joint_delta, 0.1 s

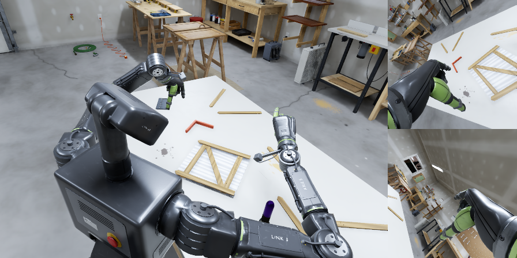R joints 67 66 -65 105 -26 -13 84, 627 -257 374, 90 14 -42, 31 47 83, 72, tips 15 -12 123, 15 105 124, 7 43 74, -10 40 66, -21 39 60. L joints 89 36 -51 101 61 -107 50, 522 170 384, 0 0 -100, -100 0 0, 72, tips 15 12 123, 15 -106 124, 6 -43 74, -10 -40 66, -21 -39 60. Torso joints 398. Base. Camera -275 -377 942, 70 40 -59, 52 -86 4

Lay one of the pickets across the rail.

R494509491500523454587501t500500500i500500501m500500500r500500500l500500500 L502499500498501498499499t500500500i500500500m500500500r500500500l500500500 T498
